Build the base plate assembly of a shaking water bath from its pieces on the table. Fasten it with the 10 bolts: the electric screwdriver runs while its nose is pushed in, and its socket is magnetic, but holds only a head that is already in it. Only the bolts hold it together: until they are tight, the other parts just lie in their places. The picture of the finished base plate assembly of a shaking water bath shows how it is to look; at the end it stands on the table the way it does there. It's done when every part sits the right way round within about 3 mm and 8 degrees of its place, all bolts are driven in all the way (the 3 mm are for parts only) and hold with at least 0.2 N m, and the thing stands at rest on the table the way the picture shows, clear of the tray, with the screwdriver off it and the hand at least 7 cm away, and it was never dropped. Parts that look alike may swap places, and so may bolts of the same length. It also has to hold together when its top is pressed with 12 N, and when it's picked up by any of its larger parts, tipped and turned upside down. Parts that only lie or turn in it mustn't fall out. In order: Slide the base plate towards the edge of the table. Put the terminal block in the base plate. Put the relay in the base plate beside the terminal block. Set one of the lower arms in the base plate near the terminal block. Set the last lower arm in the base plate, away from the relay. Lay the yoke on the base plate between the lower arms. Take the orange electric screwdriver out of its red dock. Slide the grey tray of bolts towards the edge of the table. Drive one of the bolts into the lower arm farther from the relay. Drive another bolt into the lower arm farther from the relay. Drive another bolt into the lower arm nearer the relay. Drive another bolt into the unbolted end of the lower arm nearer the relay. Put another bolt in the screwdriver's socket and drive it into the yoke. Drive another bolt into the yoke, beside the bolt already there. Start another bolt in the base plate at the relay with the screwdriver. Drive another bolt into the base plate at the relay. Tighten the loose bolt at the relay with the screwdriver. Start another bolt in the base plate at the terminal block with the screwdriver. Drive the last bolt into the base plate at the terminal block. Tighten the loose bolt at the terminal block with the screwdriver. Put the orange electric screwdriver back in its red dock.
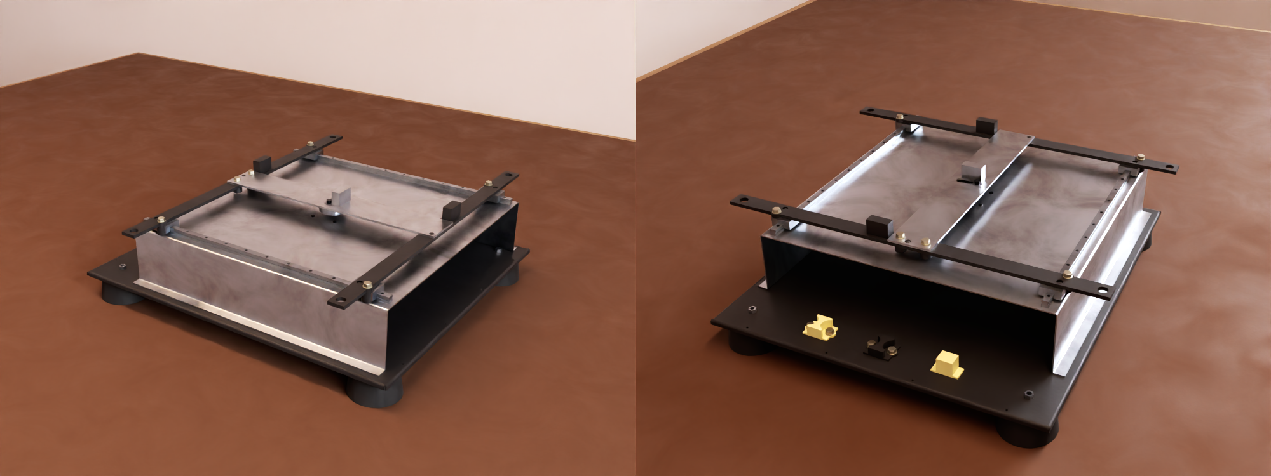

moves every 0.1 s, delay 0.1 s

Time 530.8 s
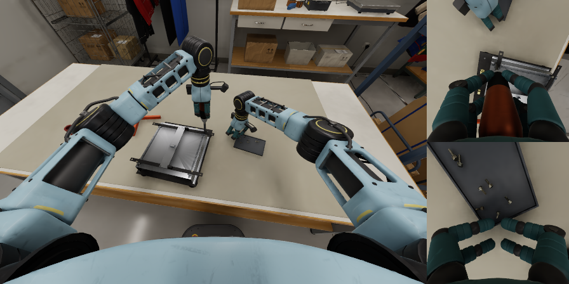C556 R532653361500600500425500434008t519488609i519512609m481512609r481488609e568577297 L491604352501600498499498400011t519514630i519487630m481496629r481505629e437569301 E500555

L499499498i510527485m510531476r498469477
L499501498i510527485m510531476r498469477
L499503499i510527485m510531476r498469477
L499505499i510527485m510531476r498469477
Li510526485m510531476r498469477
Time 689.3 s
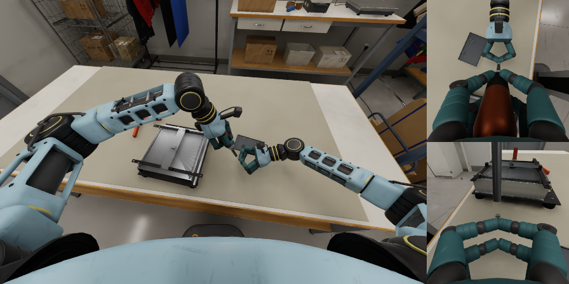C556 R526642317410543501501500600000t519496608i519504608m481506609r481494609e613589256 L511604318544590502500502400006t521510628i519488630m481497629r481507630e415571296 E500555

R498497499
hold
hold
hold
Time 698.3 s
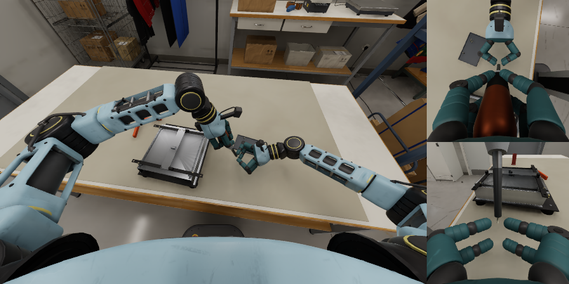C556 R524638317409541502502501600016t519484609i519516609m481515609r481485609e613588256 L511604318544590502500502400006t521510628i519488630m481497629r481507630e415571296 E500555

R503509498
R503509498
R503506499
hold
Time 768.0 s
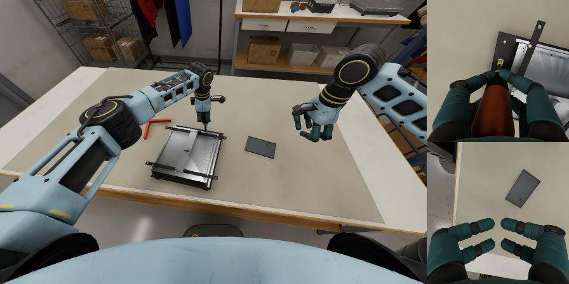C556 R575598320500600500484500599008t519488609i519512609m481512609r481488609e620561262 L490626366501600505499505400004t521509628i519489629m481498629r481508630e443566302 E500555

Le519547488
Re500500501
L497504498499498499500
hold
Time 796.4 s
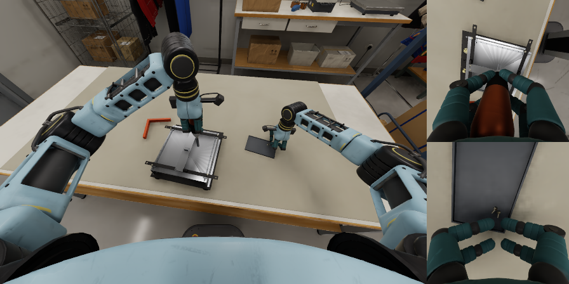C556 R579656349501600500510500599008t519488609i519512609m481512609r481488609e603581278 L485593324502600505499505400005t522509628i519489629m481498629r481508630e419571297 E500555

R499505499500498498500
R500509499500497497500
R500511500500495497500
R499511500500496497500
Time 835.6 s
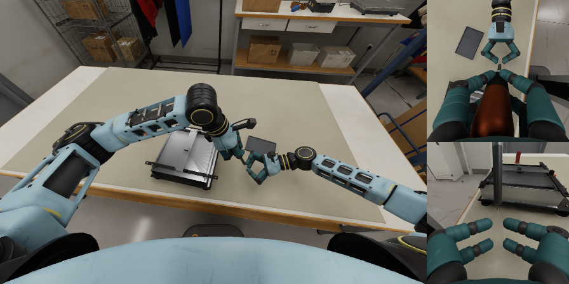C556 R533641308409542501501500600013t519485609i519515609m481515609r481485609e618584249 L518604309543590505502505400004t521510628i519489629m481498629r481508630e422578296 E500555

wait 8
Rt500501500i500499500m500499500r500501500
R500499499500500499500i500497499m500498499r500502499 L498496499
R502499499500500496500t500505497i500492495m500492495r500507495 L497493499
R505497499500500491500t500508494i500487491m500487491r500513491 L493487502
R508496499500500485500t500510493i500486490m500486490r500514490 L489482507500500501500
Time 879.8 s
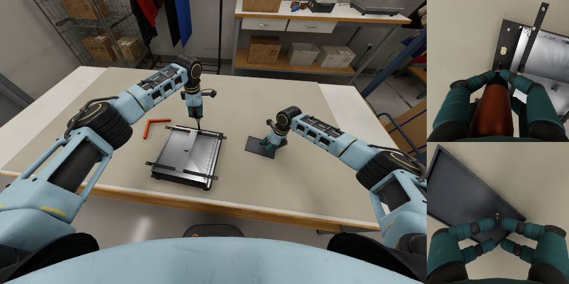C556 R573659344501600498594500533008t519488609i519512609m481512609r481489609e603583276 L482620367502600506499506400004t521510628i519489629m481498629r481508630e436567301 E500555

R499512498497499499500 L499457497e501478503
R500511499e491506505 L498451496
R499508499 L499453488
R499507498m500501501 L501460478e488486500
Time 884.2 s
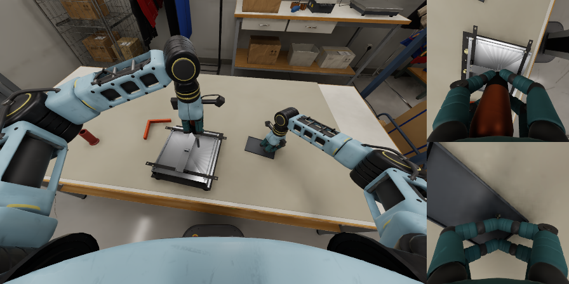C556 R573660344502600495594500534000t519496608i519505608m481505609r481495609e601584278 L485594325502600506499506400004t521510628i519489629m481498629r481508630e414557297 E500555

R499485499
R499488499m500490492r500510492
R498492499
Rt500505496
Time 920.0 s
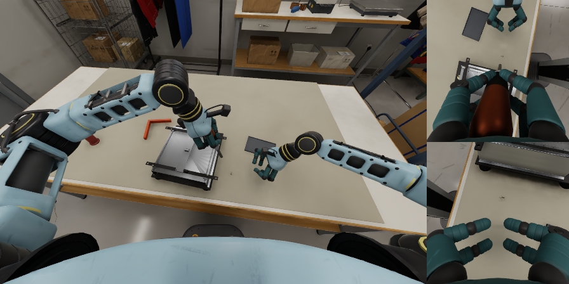C556 R544641309447585498496499600017t519483609i519516609m481516609r481483609e621573254 L496596314533594506500506400004t521510628i519490629m481498629r481508630e407566293 E500555

R493487502503458487500 L443497512500499511500
R488485503503450491500 L443497511500499511500
R486485503504447493500 L444498511500500511500
R486486503504447495500 L445497511500500511500
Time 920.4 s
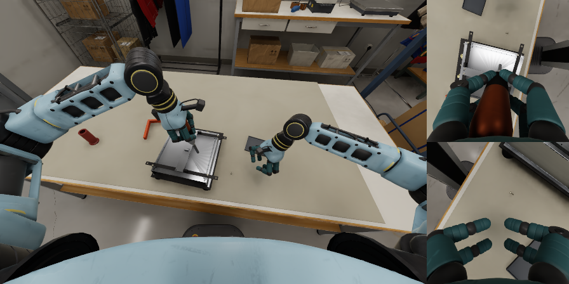C556 R543636310469593482447499585018t519483609i519517609m481517609r481483609e614575269 L474595319519598506500506400004t521510628i519490629m481498629r481508630e395561285 E500555

R487487501504448496500 L447497511501500511500
R487486500505447497500e473497531 L452497509501500510500
R487486500506446497500 L460498507500500508500
R487485500506446498500 L471498505500500506500
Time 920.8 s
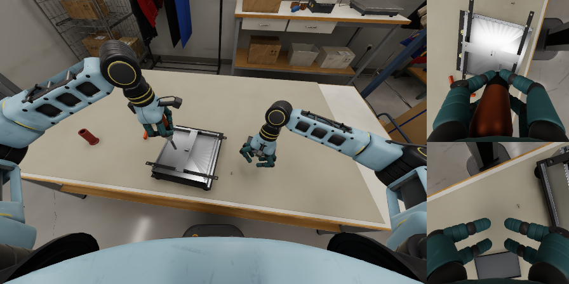C556 R540632310486596474410499544018t519483609i519517609m481517609r481483609e607575277 L458595323509599507499507400004t521510628i519490629m481498629r481508630e391560281 E500555

R488487500506447499500 L482498503
R489487500506448500500
R491489500506449501500 L498497500
R491490500506448503500
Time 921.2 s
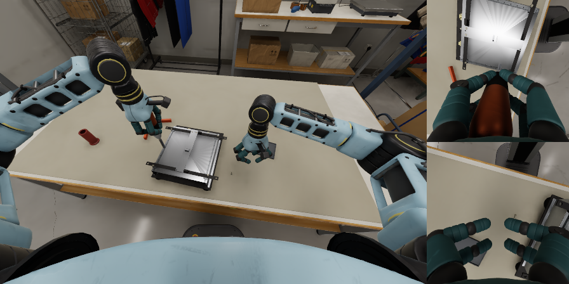C556 R536628311504597478402499480018t519483609i519517609m481517609r481483609e600574284 L450595324504600507499507400004t521510628i519490629m481498629r481508630e388559278 E500555

R491493500505447504500e493492508
R490496500504446504500
R490498500504447505500
R489499501503448505500
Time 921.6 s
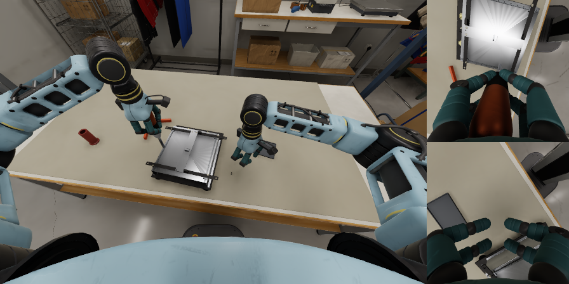C556 R533625312511599491439499420018t519483609i519517609m481517609r481483609e597571288 L450594325503600507499507400004t521510628i519490629m481498629r481508630e388559278 E500555

R490500501502449506500
R490500501501448506500
R491502501501449507500
R492506501500452506500e502497499
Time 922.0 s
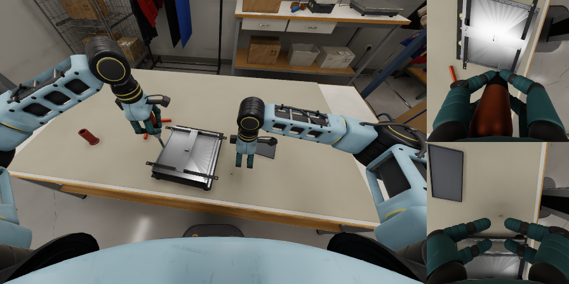C556 R529625313507600499498499400018t519483609i519517609m481517609r481483609e597570288 L450594325503600507499507400004t521510628i519490629m481498629r481508630e388559278 E500555

R494513501499459505500
R497524500499468504500
R499535500499478503500 L500499499
R500546500500487502500
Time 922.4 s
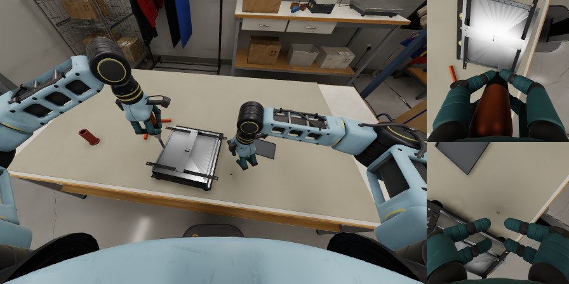C556 R526631314502600499544499410018t519483609i519517609m481517609r481483609e597572287 L450595325503600507499507400004t521510628i519490629m481498629r481508630e388559278 E500555

R500551499
R501551498501497501500
R501545498
R500536499
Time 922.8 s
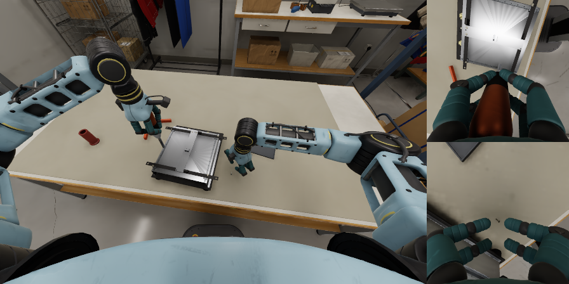C556 R526646314501600499552499414018t519483609i519517609m481517609r481483609e596577286 L450595325503600507499507400004t521510628i519490629m481498629r481508630e388559278 E500555

R500526500
R500517500
R500510499
R500505498500500500500
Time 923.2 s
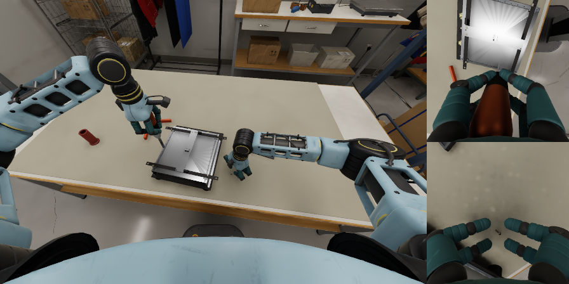C556 R526657314500600499552499415018t519483609i519517609m481517609r481483609e594582285 L450595325503600507499507400004t521510628i519490629m481498629r481508630e388559278 E500555

hold
hold
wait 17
R500501499
R500502499
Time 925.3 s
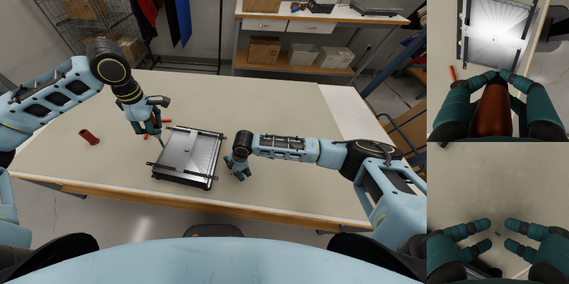C556 R526658314501600499552499415018t519483609i519517609m481517609r481483609e594582285 L450595325503600507499507400004t521510628i519490629m481498629r481508630e388559278 E500555

R500505499
R500509499
R500511499
R500511499
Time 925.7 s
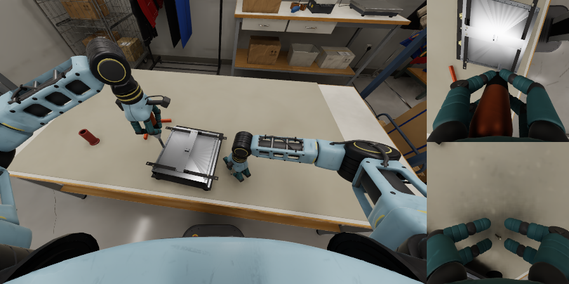C556 R526661314501600499552499415018t519483609i519517609m481517609r481483609e593583285 L450595325503600507499507400004t521510628i519490629m481498629r481508630e388559278 E500555

R499509499
R500506499
R500504499t500505500i500495500m500495500r500505500
hold
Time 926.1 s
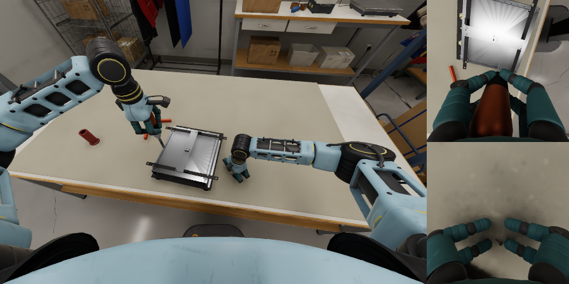C556 R526663314501600499552499415017t519483609i519517609m481517609r481483609e592584285 L450595325503600507499507400004t521510628i519490629m481498629r481508630e388559278 E500555

R501503499t500505500m500495500
Rt500505500i500495500m500495500r500505500
Rt500504501i500495501m500496501
R501502498t500504501m500496501r500504501
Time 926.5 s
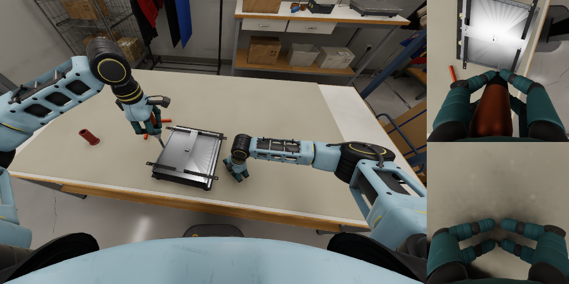C556 R526664315501600500552499415003t519491608i519510608m481510608r481490608e592585285 L450595325504600507499507400004t521510628i519490629m481498629r481508630e388559278 E500555

Rt500504501i500496501m500496501r500504501
R500501499t500504501i500496501m500496501r500504501
Rt500500499i500499499m500499499r500501499
Rt500503498i500495497m500496497r500504497
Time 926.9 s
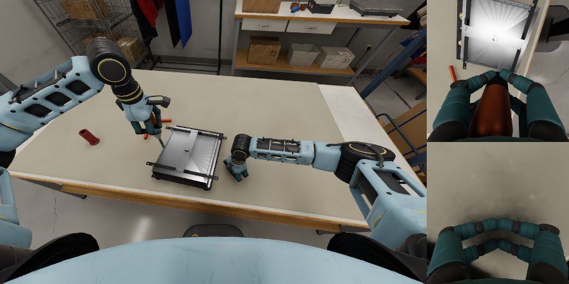C556 R526664315501600500552499415000t519494609i519507609m481507609r481493609e592584285 L450595325503600507499507400004t521510628i519490629m481498629r481508630e388559278 E500555

R501501498t500504497i500494496m500495496r500505496
hold
Rt500503499i500496498m500498499r500503499
R500499499i500495498m500497499
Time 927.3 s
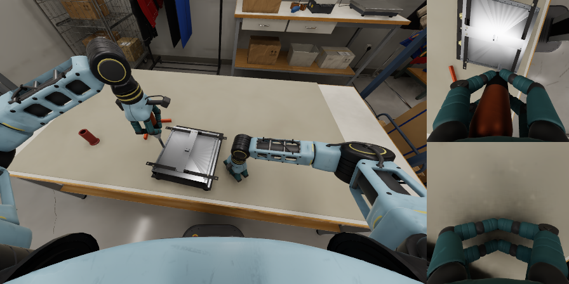C556 R526664314501600499552499415000t519494608i519506608m481505607r481495607e592585285 L450595325503600507499507400004t521510628i519490629m481498629r481508630e388559278 E500555

Rt500503498i500495497m500496498r500504498
R500499498i500494496r500504497
R500498498t500504497i500493495m500495496r500505496
hold
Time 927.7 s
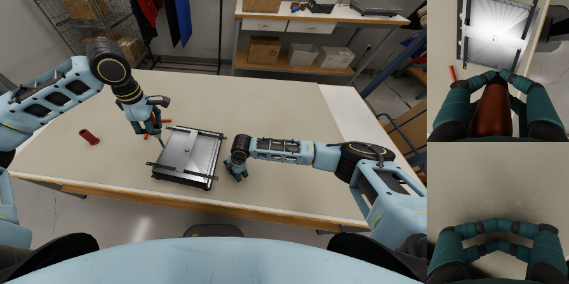C556 R525664314501600499552499415000t519494609i519506609m481505608r481495608e592584285 L450595325503600507499507400004t521510628i519490629m481498629r481508630e388559278 E500555

R501496499t500505497i500492495m500494496r500506496
R501494499t500505496i500492494m500493495r500507495
R501491499t500506496i500491494
R500488499i500491493m500492494r500508494
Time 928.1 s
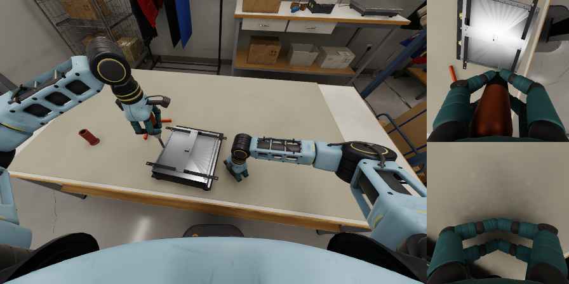C556 R525662314501600499552499415000t519495608i519505609m481505608r481495608e592584285 L450595325503600507499507400004t521510628i519490629m481498629r481508630e388559278 E500555

R500485499t500506495i500490492r500508493
R501482499m500491493r500509493
R502483500t500507494i500489491m500491492r500509492
R502486500m500490492r500510492
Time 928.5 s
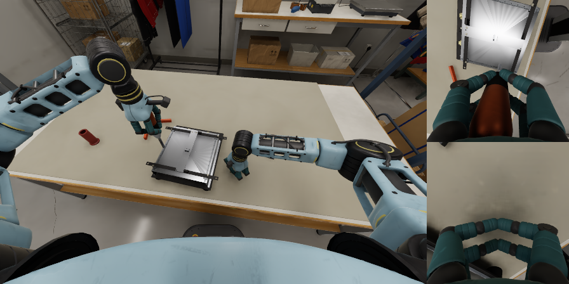C556 R526657314500600500552499415000t519495608i519505608m481505608r481495608e593582285 L450595325503600507499507400004t521510628i519490629m481498629r481508630e388559278 E500555

R501491500
Rt500507495i500489491
hold
hold
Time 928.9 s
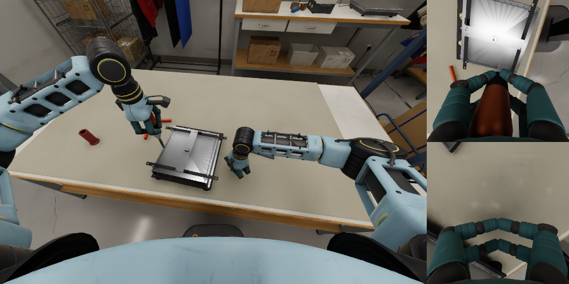C556 R526654314501600499552499415000t519495608i519505608m481505608r481495608e594581285 L450595325503600507499507400004t521510628i519490629m481498629r481508630e388559278 E500555

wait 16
R501496499 L504498498
R501491499 L509498497
R500480499 L517498497
R500469498 L526499498
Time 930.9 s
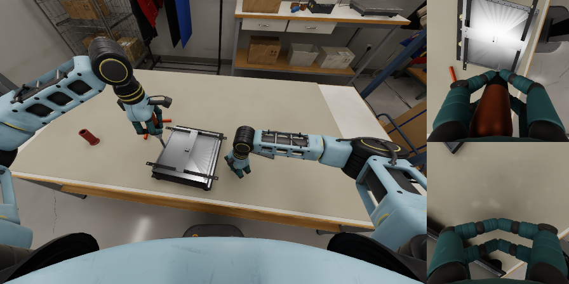C556 R526652314500600499552499415000t519495608i519505608m481505608r481495608e595580286 L452595324504600507499507400004t521510628i519490629m481498629r481508630e389559279 E500555

R500457498e505481505 L535498499
R500447499500501500500r500510491 L542498500
R503447500500506500500 L547497500
R506453501500513500500 L549498499e536497528
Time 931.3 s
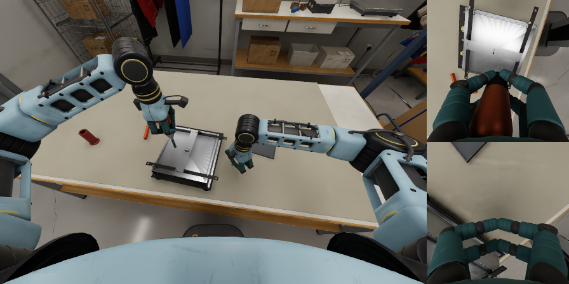C556 R526635314500600500551500414000t519495608i519505608m481505608r481495608e597573287 L466595325503600507499507400004t521510628i519490629m481498629r481508630e399560288 E500555

R513468502499524500500e509488497 L547499499
R519483504499534500500 L542499499e533497520
R524494506499544500500 L533498499
R526503506500550500500 L524499498
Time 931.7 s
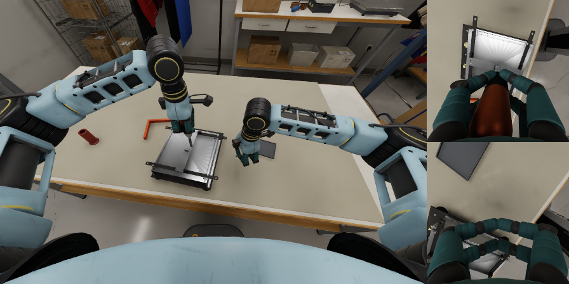C556 R530626315500600500524500403000t519495608i519505608m481505608r481495608e600570286 L480594325503600507499507400004t521510628i519490629m481498629r481508630e407558294 E500555

R526505506500552500500 L514498498
R525506506500551499500
R526505507500551499500
R527505508500552499500e513499487
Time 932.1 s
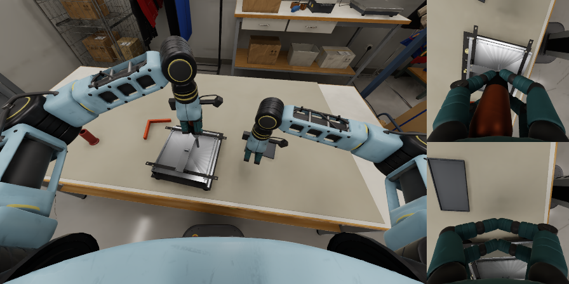C556 R539628318500600500463500407000t519495608i519505608m481505608r481495608e605570280 L484594324503600507499507400004t521510628i519490629m481498629r481508630e413559297 E500555

R528505508500554500500 L499499499
R528506507500554500500
R528506507500554500500
R528507508500554500500
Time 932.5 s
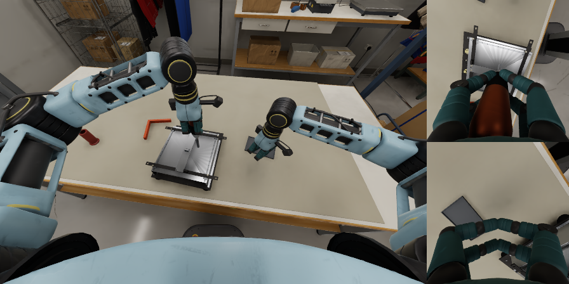C556 R549630321499600500414499448000t519495608i519505608m481505608r481495608e610571275 L484595324503600507499507400004t521510628i519490629m481498629r481508630e413559297 E500555

R528506508500555500500
R528505508500555500500
R528504508500555499500e507497491
R527505508500554499500
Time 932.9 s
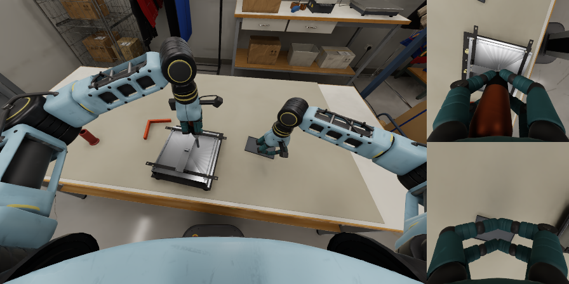C556 R559633324499600500401499512000t519495608i519505608m481505608r481495608e613571271 L484595324503600507499507400004t521510628i519490629m481498629r481508630e412559297 E500555

R527505507500554499500
R528506507500554500500
R528505507501555500500
R527504507501555500500
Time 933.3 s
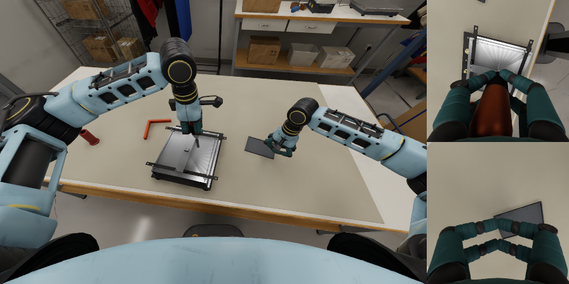C556 R569635326500600500429500570000t519495608i519505608m481505608r481495608e616571267 L484595324503600507499507400004t521510628i519490629m481498629r481508630e412559297 E500555

R527505506500555499500
R526505506500554500500
R527506506500554500500e503498496
R528507507501554499500
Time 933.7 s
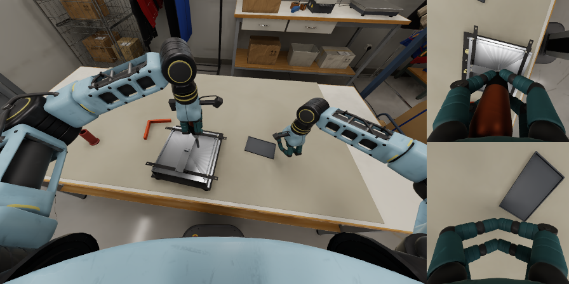C556 R578637329500600500488500599000t519495608i519505608m481505608r481495608e617571264 L484595324503600507499507400004t521510628i519490629m481498629r481508630e412559297 E500555

R528507508501554499500
R528507508500554499500
R527506507500553500500
R525506506501552500500
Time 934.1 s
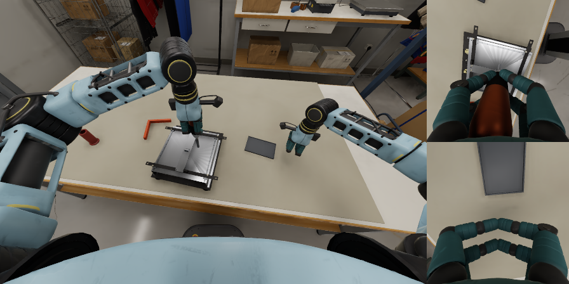C556 R588640332500600500551500586000t519495608i519505608m481505608r481495608e618570263 L484595324503600507499507400004t521510628i519490629m481498629r481508630e412559297 E500555

R525506505501551499500
R525507505501552499500
R526506507500553499500
R526506508500554500500e497501504
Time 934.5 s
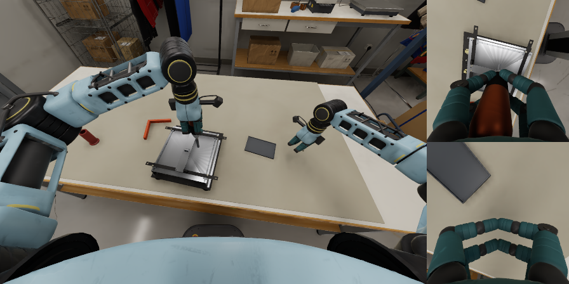C556 R597642334500600500592500540000t519495608i519505608m481505608r481495608e618571262 L484595324503600507499507400004t521510628i519490629m481498629r481508630e412559297 E500555

R527505509500555500500
R527504508501555499500
R527504507500554499500
R527504507500554499500
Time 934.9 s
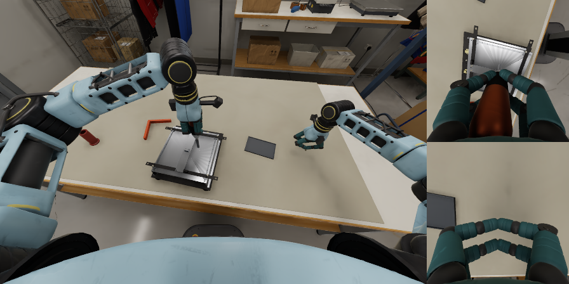C556 R608645338500600499594500467000t519495608i519505608m481505608r481495608e617573264 L484595324503600507499507400004t521510628i519490629m481498629r481508630e412559297 E500555

R525504506500550499500
R522504506501545499500
R517503504501535499500
R511501503501525499500
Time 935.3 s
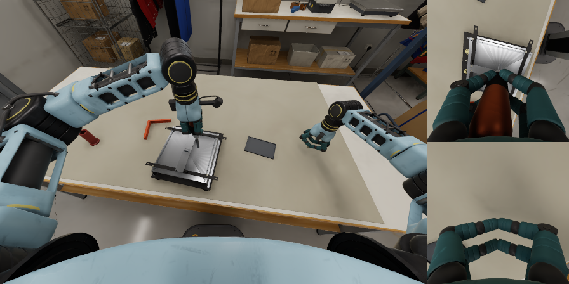C556 R617647340500600499562500422000t519495608i519505608m481505608r481495608e615574265 L484595324503600507499507400004t521510628i519490629m481498629r481508630e412559296 E500555

R506500501500514499500
hold
hold
hold
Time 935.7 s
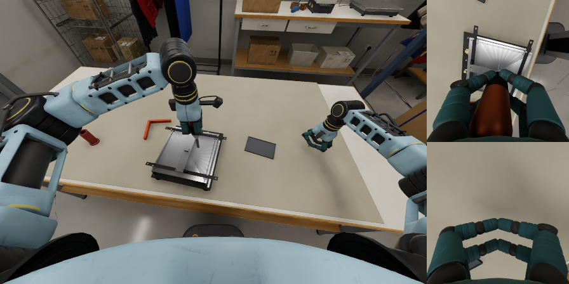C556 R619647341500600499552499415000t519495608i519505608m481505608r481495608e615575266 L484595324503600507499507400004t521510628i519490629m481498629r481508630e412559297 E500555

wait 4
B500501500
B501507500
B503519500
B505533500
